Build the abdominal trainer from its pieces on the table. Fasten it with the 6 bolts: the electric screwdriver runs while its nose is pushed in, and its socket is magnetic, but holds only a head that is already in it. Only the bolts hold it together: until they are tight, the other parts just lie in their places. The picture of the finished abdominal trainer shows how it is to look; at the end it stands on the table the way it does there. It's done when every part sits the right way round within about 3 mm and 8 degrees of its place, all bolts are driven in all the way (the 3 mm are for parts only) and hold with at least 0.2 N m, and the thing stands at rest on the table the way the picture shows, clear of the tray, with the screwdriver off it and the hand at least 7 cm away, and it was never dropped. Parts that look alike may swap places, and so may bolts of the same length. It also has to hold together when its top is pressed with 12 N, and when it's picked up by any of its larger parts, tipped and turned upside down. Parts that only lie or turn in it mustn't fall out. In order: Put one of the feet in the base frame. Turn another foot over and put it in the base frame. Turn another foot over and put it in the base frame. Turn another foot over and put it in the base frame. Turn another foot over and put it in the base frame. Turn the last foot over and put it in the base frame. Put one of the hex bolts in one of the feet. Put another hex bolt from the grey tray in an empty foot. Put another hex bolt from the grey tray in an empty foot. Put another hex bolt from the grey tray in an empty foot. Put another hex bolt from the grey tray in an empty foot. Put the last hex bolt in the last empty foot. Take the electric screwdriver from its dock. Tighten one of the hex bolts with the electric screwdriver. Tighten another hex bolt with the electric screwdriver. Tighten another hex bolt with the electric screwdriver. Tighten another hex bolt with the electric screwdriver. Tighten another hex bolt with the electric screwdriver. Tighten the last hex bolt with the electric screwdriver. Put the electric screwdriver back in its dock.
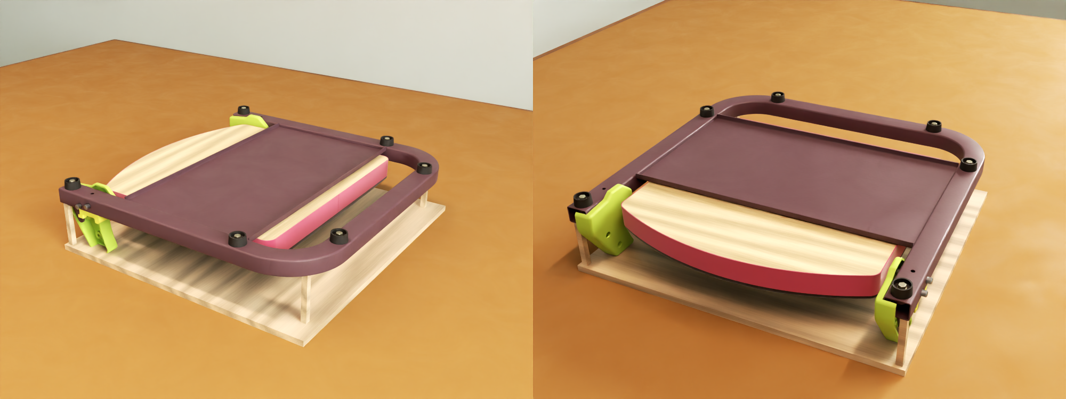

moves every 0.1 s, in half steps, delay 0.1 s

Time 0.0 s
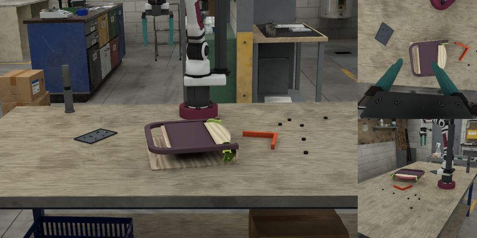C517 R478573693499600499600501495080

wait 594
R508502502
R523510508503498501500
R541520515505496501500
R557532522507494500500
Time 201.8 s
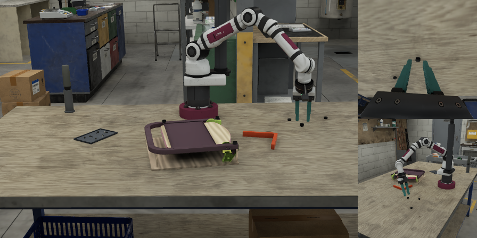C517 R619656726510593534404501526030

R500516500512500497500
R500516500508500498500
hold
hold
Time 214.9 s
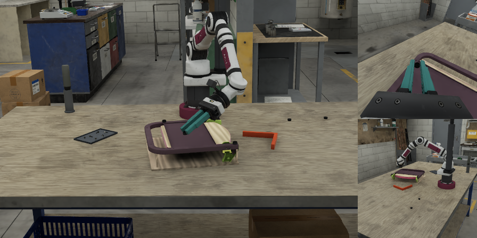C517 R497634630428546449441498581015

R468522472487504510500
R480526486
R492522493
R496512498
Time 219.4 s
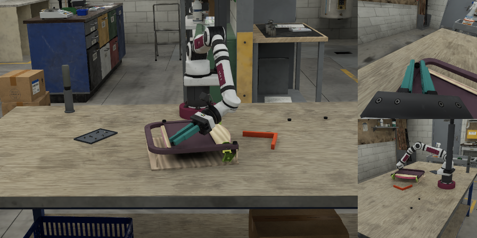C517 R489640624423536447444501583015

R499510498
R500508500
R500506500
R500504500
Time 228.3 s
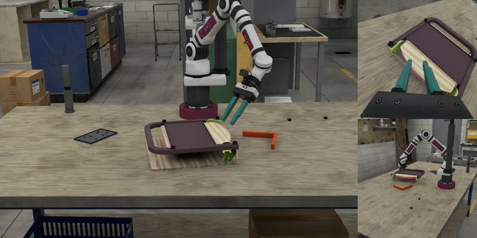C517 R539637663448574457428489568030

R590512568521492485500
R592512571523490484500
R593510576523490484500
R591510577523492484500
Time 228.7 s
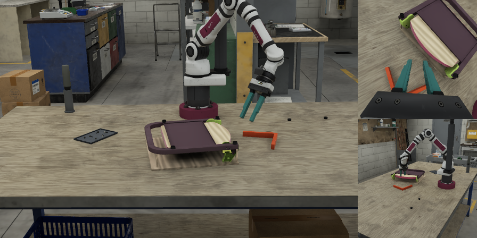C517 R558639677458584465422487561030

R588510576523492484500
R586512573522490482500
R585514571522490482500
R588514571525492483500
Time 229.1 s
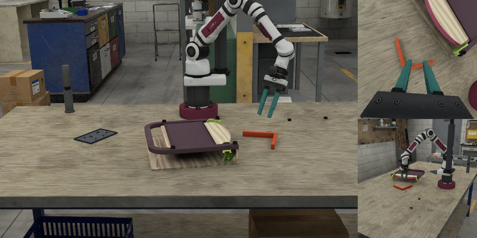C517 R576641693470592475417487554030

R589514573525492483500
R591514572523490484500
R591516569522490482500
R591516569522490482500
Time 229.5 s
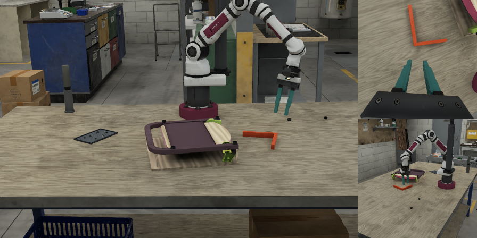C517 R595644708480597488412488547030

R592514571522492482500
R592514574523492484500
R591514572523490484500
R589512573522490482500
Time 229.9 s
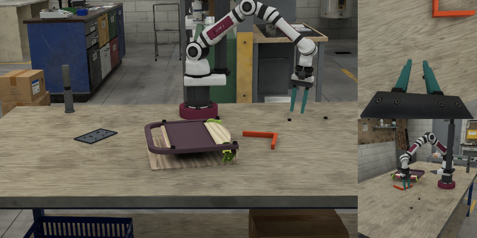C517 R613647723490600502409490540030

R589512573522492482500
R588516571520492483500
R589522569520492483500
R582526561520492483500
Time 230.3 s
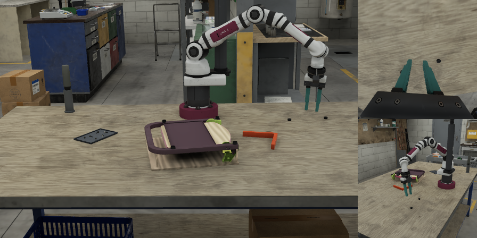C517 R632649738500599516406494532030

R572524555519492484500
R559524546515494486500
R550526538513496490500
R535528524508498493500
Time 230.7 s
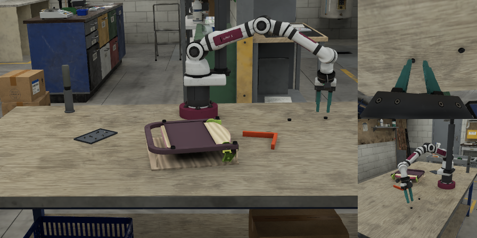C517 R645654749507596528404499527030

R519528512504498495500
R507520505
hold
hold
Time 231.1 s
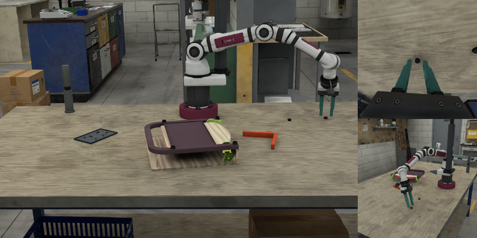C517 R649659751508595530403500526030

hold
hold
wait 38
R500504500
R500508500
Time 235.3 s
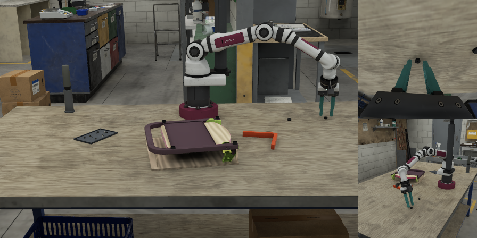C517 R649659751509595530403501526030

R500510500
R500508500
R500508500
R500508500
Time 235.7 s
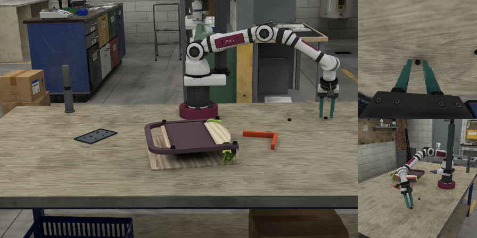C517 R649661751509595530403501526030

R498506501
R498506501
hold
R498504501
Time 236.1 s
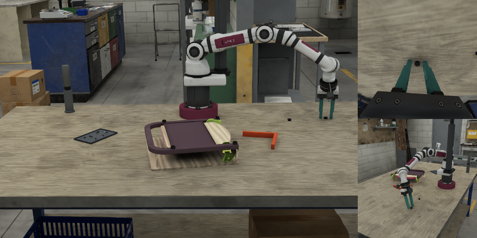C517 R649662751509595530403501526030

R500504500
R500504500
R500500500
hold
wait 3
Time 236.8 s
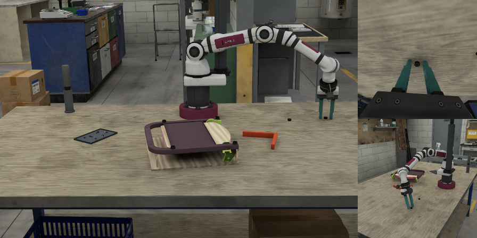C517 R649662751509595530403501526030

hold
R500500500500500500483
hold
hold
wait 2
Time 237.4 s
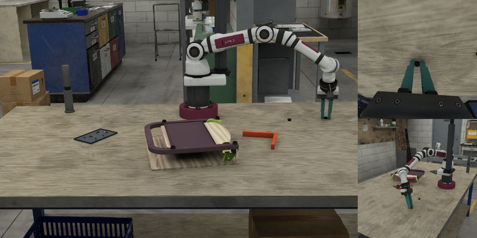C517 R649662751509595530403501526015

R500500500500500500497
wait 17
R500498500
R500494500
R498490501497500499500
R497490502491500501500
R494492501483498503500
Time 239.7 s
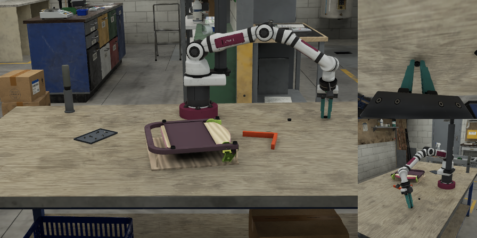C517 R648661751509595529403501526015

R489496502475496505500
R487496501470496504500
R485498502465496504500
R485498502462496506500
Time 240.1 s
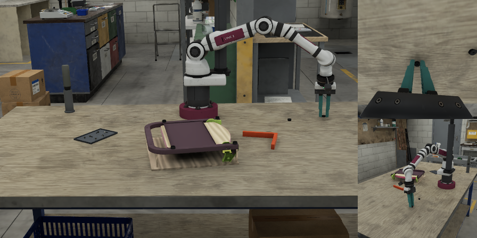C517 R646660751506599511403504523015

R484498500462496506500
R484498500462496506500
R484498500462496506500
R484498500460496507500
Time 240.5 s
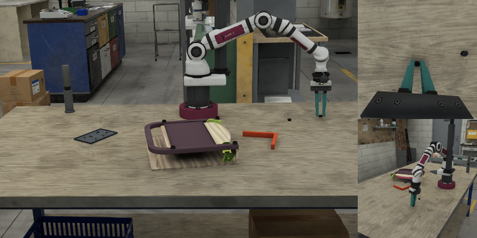C517 R643660751502599484402505519015

R482496501460496507500
R482496501462494506500
R480498502462496506500
R483496503459496505500
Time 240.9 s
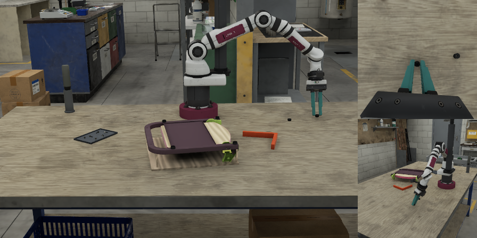C517 R639660750499591458401506514015

R483496503459496505500
R483494503462496506500
R483496503462496506500
R484496505462496506500
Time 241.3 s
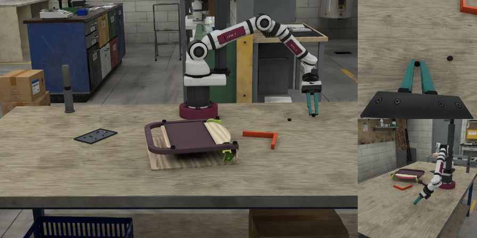C517 R636658750498575434401505510015

R484496505462496506500
R486496504464496505500
R486498504468496505500
R489498504470496504500
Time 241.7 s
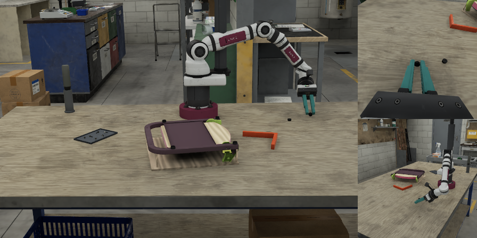C517 R632657751497556417400504506015

R489500504474498503500
R490502503480498502500
R494508501486498504500
R496510500492500502500
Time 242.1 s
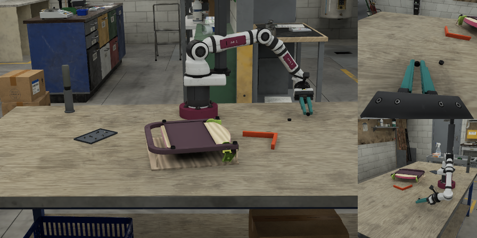C517 R630657751498541409400502503015

R498506501496500500500
R500502500
hold
hold
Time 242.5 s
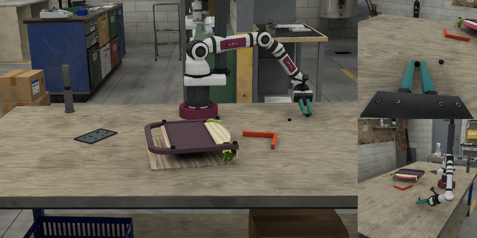C517 R630659751498538408400501503015

hold
R500502500
R501506502
R501506502
R502506499
R502506499
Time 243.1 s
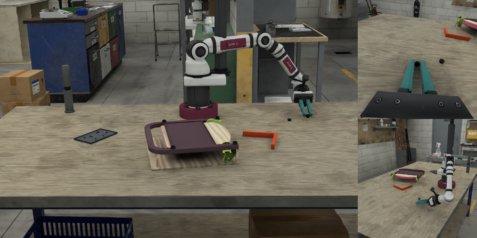C517 R630659751498538408400502503015

R502506499
hold
R500500500
hold
